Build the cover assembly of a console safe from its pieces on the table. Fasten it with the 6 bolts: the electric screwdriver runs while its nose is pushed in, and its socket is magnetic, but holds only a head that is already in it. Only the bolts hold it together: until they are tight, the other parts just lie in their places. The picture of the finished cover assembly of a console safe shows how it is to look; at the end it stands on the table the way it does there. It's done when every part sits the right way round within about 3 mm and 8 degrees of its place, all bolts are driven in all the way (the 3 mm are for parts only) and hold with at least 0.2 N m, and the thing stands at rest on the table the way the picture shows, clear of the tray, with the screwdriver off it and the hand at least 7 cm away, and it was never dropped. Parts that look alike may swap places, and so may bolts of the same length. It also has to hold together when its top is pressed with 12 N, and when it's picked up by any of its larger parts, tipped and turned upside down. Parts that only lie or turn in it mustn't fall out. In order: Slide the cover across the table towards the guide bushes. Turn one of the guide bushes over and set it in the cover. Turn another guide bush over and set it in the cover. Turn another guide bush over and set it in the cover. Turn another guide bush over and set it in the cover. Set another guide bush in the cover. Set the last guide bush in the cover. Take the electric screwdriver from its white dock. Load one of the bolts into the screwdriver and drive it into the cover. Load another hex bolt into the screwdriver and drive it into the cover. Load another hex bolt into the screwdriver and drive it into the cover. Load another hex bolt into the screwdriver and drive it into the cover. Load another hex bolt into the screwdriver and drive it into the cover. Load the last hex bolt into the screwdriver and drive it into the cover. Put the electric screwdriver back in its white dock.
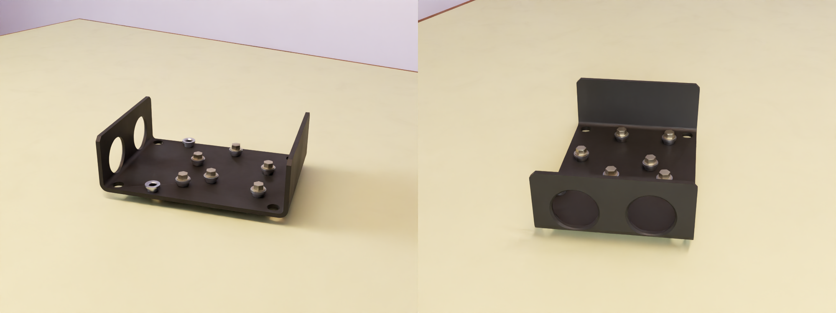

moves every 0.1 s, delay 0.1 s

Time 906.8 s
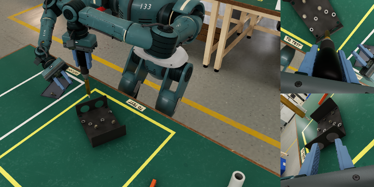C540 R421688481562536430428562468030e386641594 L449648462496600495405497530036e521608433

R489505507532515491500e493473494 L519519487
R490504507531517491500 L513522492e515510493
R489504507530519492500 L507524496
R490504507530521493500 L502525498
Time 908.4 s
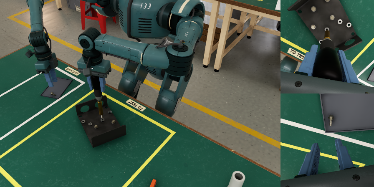C540 R396699498504600491532507595030e383611570 L457668457496600495405498530036e529617429

R495512505506514504500
R497514502504507503500
R498512500502503501500
R499509500
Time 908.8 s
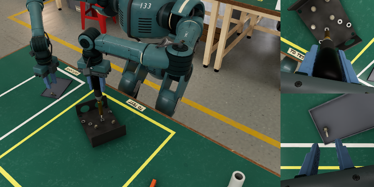C540 R393704501498600500548501588030e382614566 L457668457496600495405498530036e529617429

R500505501
R500502500
hold
hold
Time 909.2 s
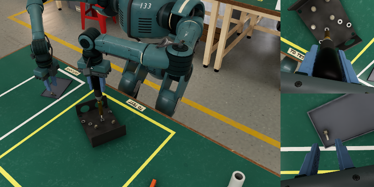C540 R393706501498600500548501588030e382614566 L457668457496600495405498530036e529617429

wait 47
L500500500
L500501499
L501503499
L501504500
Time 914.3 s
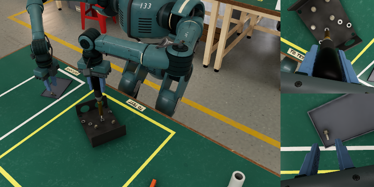C540 R393706501498600500548501587030e382614566 L457669456496600495405498530036e529618429

L501504500
L500504500
L499504501
L499504501
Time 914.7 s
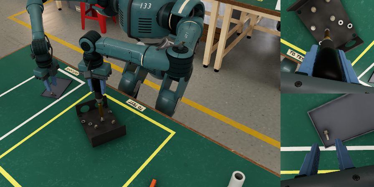C540 R393706501498600500548501587030e382614566 L457671457496600495405498530036e529619429

L499504501
L500504500
L500504500
L500504500
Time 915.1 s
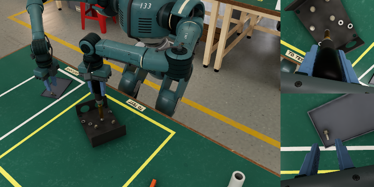C540 R393706501498600500548501587030e382614566 L456673457496600495405498530036e529620429

L500504500
L500504499
L500504499
L501505499
